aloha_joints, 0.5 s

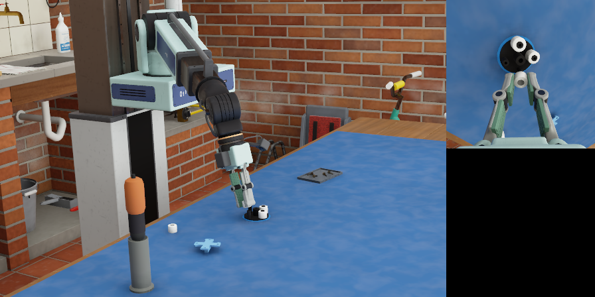R joints 39 76 63 49 7 -60 67, 545 -368 807, 28 -9 -95, 90 -31 30, 19. Torso joints 677. Base. Camera 1461 -1806 1379, -54 80 -25, 83 55 -4
[0.681, 1.320, 0.063, 0.049, 0.131, -1.044, 1.165, 0.20, 0.677, 0.000, 0.000, 0.000]

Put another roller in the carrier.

[0.688, 1.291, 0.057, 0.043, 0.168, -0.947, 1.130, 0.09, 0.677, 0.000, 0.000, 0.000]
